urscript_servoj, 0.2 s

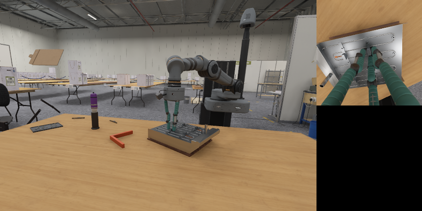R joints -14 59 61 36 -29 98 106, 578 -315 841, 2 0 -100, -1 -100 0, 22. Torso joints 648. Base. Camera 1293 -252 1086, -96 -19 -19, -19 98 2
servoj([-0.2485, 1.0236, 1.0726, 0.6271, -0.5145, 1.7149, 1.8432])
rq_move(211)
set_torso([0.648])
set_base([0.000, 0.000, 0.0000])

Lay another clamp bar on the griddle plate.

servoj([-0.2316, 1.0041, 1.0535, 0.6297, -0.5243, 1.7373, 1.8365])
rq_move(131)
